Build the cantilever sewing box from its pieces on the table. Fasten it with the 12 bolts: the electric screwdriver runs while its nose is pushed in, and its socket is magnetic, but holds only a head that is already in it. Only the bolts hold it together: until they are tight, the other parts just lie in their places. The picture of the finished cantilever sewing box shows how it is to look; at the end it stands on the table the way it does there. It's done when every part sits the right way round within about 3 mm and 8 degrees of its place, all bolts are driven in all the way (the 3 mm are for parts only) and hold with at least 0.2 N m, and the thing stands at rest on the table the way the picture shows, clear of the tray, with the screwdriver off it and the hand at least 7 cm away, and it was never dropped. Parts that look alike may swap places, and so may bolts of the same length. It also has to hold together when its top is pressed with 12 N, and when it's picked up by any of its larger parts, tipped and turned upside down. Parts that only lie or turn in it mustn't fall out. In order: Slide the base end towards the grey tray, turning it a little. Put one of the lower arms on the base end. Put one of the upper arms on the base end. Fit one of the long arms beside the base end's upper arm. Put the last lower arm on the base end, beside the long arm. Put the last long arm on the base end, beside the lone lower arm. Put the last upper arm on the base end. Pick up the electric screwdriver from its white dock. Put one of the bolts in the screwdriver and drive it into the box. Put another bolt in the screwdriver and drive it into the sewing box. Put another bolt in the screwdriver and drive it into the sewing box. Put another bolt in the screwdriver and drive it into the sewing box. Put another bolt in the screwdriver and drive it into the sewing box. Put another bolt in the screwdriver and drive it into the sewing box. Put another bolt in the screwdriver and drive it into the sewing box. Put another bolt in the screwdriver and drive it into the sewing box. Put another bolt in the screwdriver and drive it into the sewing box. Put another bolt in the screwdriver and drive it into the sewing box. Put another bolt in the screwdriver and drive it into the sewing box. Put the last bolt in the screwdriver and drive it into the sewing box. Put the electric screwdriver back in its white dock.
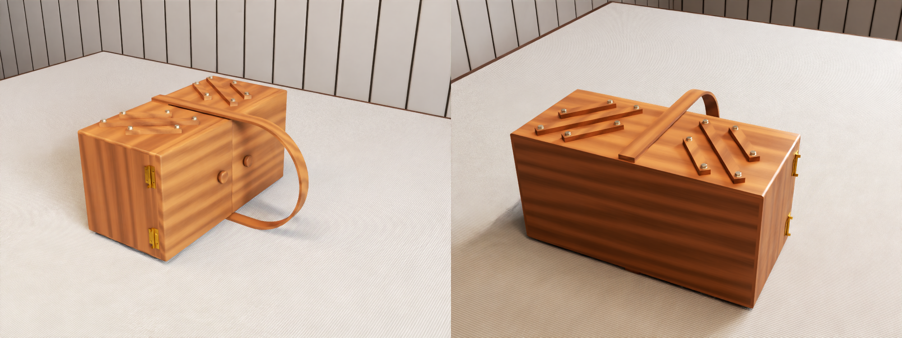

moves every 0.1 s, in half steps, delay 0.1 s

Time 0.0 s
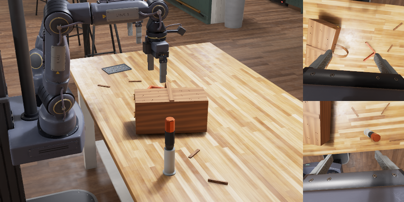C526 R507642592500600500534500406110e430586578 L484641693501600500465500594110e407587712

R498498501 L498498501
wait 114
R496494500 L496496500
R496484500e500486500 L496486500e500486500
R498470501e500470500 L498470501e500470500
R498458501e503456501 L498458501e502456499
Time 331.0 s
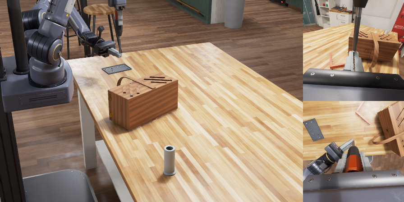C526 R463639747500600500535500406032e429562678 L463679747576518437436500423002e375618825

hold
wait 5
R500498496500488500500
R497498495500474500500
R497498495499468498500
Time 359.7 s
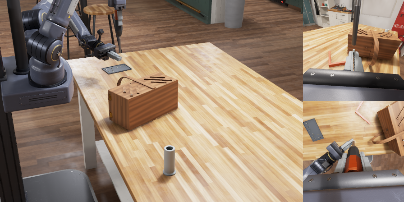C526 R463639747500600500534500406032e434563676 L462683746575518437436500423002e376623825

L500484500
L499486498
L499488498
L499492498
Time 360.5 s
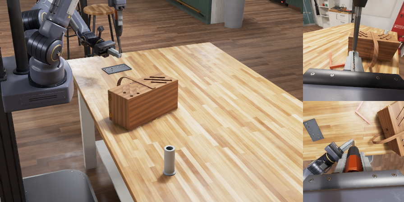C526 R463639747500600500534500406032e434563676 L463680747575518437436500423002e375618825

hold
hold
L499496498499500498500
hold
hold
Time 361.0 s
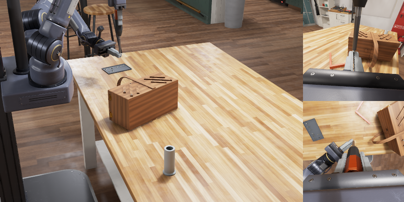C526 R463639747500600500534500406032e434563676 L463679747575518437436500423002e375618825

R498500496500496500500
R498498496500484500500
R498498496500472500500
R498500496500466500500
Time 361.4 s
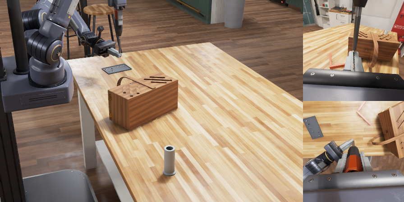C526 R463639747500600500542500409032e434563675 L463679747575517437436500423002e375618825

R498500496500464500500
R499498498500464500500
R499498498500466500500
R499498498500466500500
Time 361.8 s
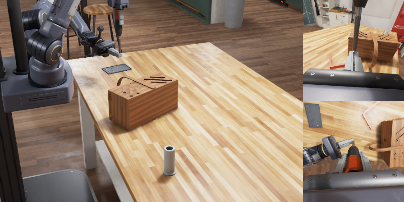C526 R463639747500600500565500424032e436563675 L463679747575517437436500423001e375618825

R498498496500466500500
R496498497500466500500
R496498497500466500500
R499498498500466500500
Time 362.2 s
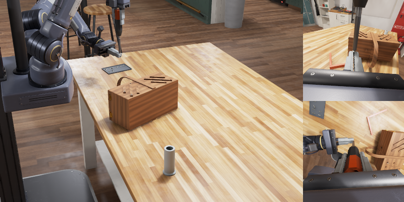C526 R462639747500600500582500443032e437564674 L463679747575517437436500423002e375618825

R499498498502464499500
R498498496502464499500
R498498496500470500500
R498496496500490500500
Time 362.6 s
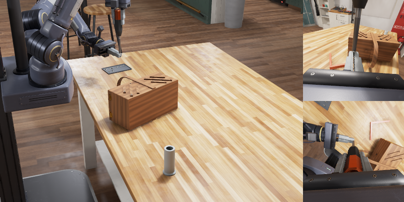C526 R462639747500600501594500467032e439565673 L463679747575517437436500423002e375618825

R498496496500508500500
R498496496500512500500
R499498498
hold
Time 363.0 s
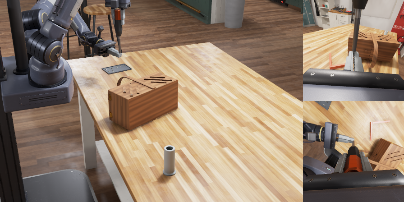C526 R462639747500600501593500465032e439565673 L463679747575517437436500423002e375618825

hold
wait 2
Re488496507
hold
R498496496
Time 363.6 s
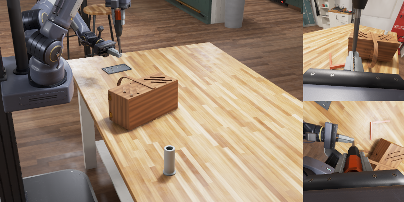C526 R462640747500600500593500464032e438564674 L463679747575517437436500423002e375618825

L500500496500500500514
L500500496500500500509
hold
hold
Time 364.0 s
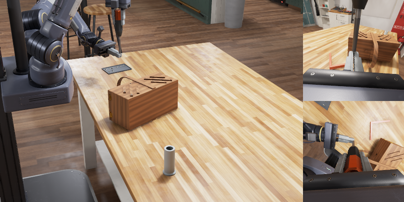C526 R462640747500600500593500464032e437564674 L463679747575517437436500423002e375619825

hold
hold
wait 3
L499506498
L499514498
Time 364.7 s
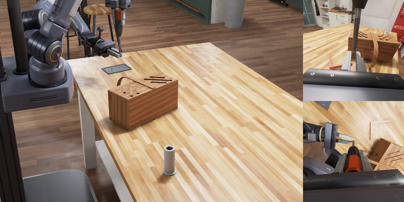C526 R462639747500600500593500464032e437564674 L463679747575517437436500423011e375619825

L499520498
L498520496
L498512496
hold
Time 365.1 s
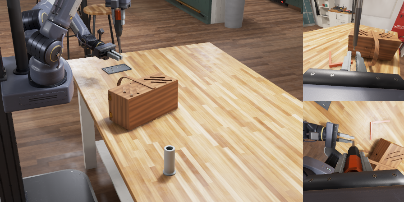C526 R462639747500600500593500464032e437564674 L463683747575517437436500423011e376623825

hold
hold
hold
hold
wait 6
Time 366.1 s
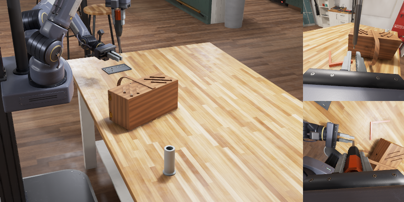C526 R462639747500600500593500464032e437564674 L463684747575517437436500423011e376623825

hold
R499496494500502500500 L499500498504500500500
R501496481500510500500 L498504505515502503500
R504498464500520500500 L495510516528504506500
R508498437500528500500 L490520537545508508500
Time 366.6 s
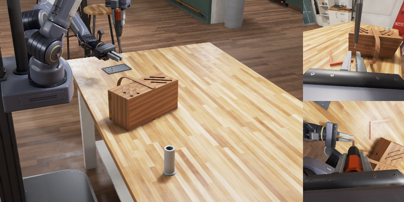C526 R463639746500600500592500461032e437564673 L463685748575521437435503424011e376621825

R510498416500532500500 L484532560557514510500
R510498400500536500500 L480542583566520513500
R509498396500534500500 L479544593564524514500
R510498391500534500500 L476544601563528517500
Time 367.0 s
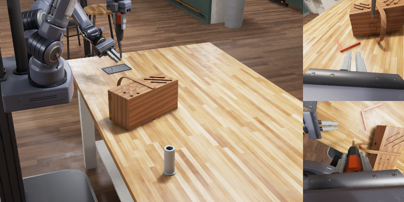C526 R465640729500600501580500440032e434559660 L460691761566551444427527437011e379601819

R512498394498532501500 L474542597558530519500
R514500398498532501500 L473542598556532520500
R516502397500534500500 L472544601554534521500
R516502397499534498500 L472544601552538525500
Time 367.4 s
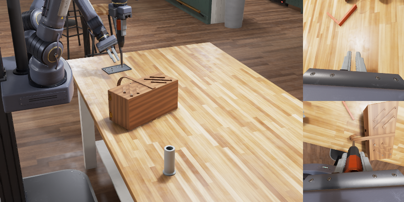C526 R468640706500600500563500422032e427555644 L454701784547580461412537471011e391584805

R517502399499534498500 L473546603549540528500
R515506404500532500500 L473546600545542530500
R512508412498526501500 L473548598543544534500
R508508437498514501500 L474544588535538531500
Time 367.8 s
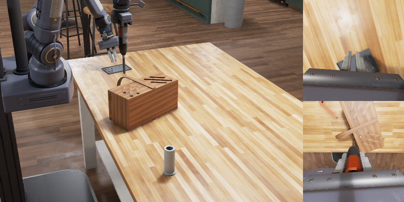C526 R472642684501600501540500409032e420554632 L449710807521597484403523511011e407584795

R504508460 L477540577525530525500
R500504482 L483534554515518515500
R498498496 L491526530
L495514512
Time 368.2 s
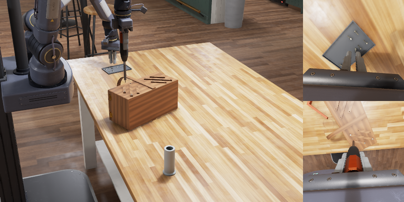C526 R474644674500600500535500406032e417554629 L445718823501600500406501535011e418593791

hold
hold
hold
hold
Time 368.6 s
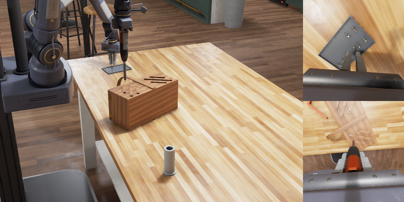C526 R473644674500600500535500406032e417554629 L445720825501600501406501535011e419594792

hold
hold
hold
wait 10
R496498497 L497502499
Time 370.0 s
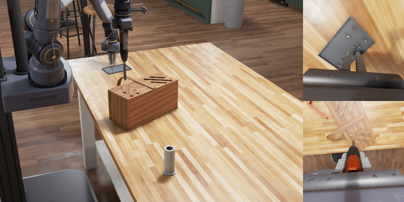C526 R473644674500600500535500406032e417554629 L445720825501600501406501535011e419594792

R495502494 L497508499
R492506493 L497514499500498500500
R492506493 L499514498
R494504497 L499510498
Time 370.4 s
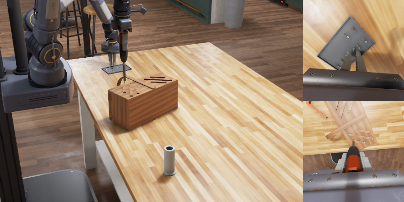C526 R473645674500600500535500406032e417554629 L445722825501600501406500535011e419596793

R495502498 L499506498
R496502497 L499506498
R497502499 L499504498
L499504498
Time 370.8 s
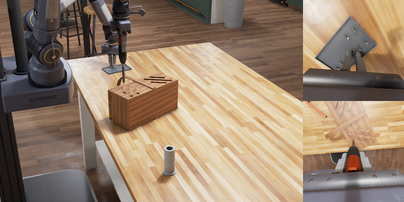C526 R472647673500600500535500406032e417554628 L445724825501600501406500534011e420598793

R497498499 L499504498
L500504500
L500502500
L499502498
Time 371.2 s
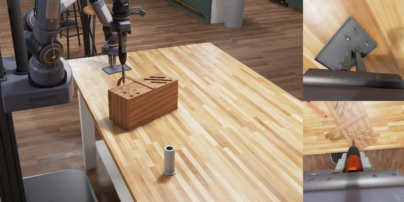C526 R472647673500600500535500406032e417554628 L445725825501600501406500534011e420599794

L497504499
L497504499
hold
hold
hold
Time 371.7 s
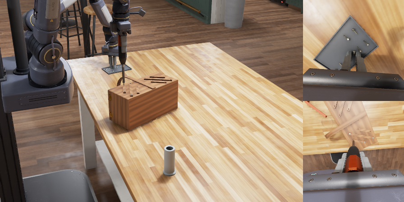C526 R472647673500600500535500406032e417554628 L445726824501600501406500534011e421599794

hold
hold
hold
L497504499500500500489
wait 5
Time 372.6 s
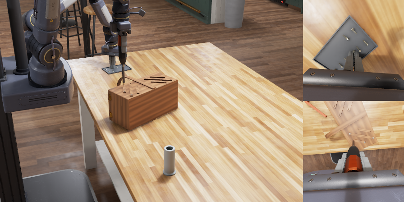C526 R472647673500600500535500406032e417554629 L445726825500600501406500534002e421599794

R499498498
R499500498
R499502498
hold
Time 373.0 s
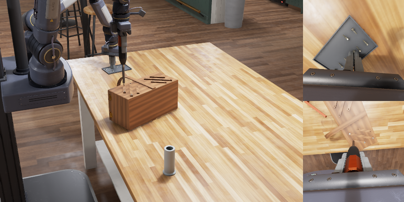C526 R472647673500600500535500406032e417554629 L445726825500600501406500534002e421599794

R498500501
R498502501
R498504501
R499506498
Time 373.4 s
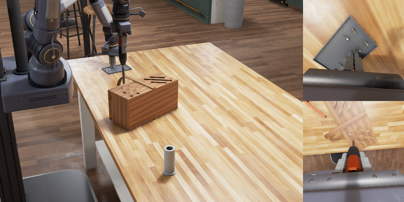C526 R472648673500600499535499406032e418554629 L445726825501600501406500534002e421599794

R499506498
R499506498
R497506499
R497506499
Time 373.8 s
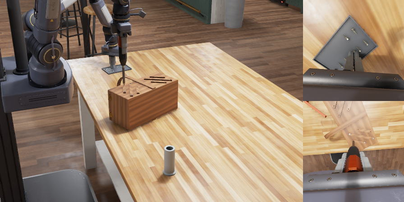C526 R472648673500600500535500406032e418554629 L445726825501600501406500534002e421599794

hold
hold
hold
hold
hold
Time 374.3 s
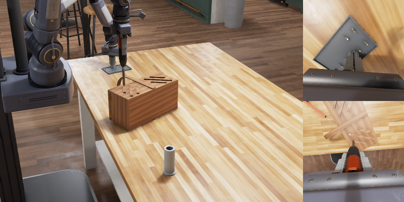C526 R472650673500600500535500406032e418554629 L445726825500600501406500534002e421599794

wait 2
L499498498
R499500498 L500486496499498498500
R497504499 L503468485495492494500
R496506497 L511456465484478482500
R496508497 L517452441470464473500
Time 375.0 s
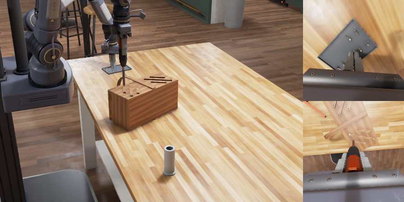C526 R472650673500600500535500406032e418554629 L446722822505600497405505529002e419596794

L519448420458458468500
R499506498 L523444402453454466500
R499506498 L525446397450456470500
R497506499 L526448391447460472500
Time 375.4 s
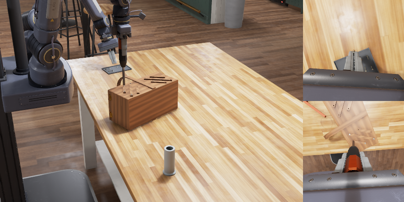C526 R472650673500600500535500406032e419554630 L450711804532591474405531491002e402588802

R497506499 L526452391443462473500
R497506499 L526452391440464477500
L525450392438468481500
R499508498 L523448398436472482500
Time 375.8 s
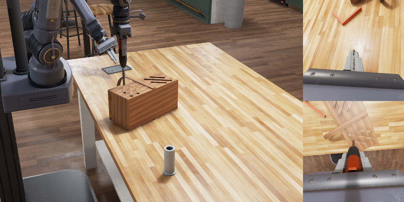C526 R472651674500600500535500406032e419554630 L456701780557567453420534452002e386592813

L521444394430474483500e462586547
R497506499 L518446400433480484500
L518448405436484486500
R497508499 L514454420448490491500
